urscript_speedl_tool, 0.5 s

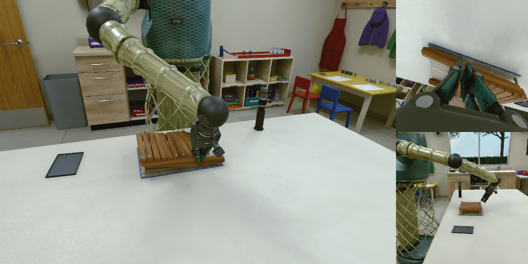R 10 436 706, -15 86 48, -94 2 -33, 6. Base. Camera 517, 1 45 89, 100 -2 0

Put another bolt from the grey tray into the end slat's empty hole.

speedl(in_tool([-0.006, -0.001, 0.007, 0.00, 0.00, 0.00]), a=5)
rq_move(254)
set_base([0.000, 0.000, 0.000])
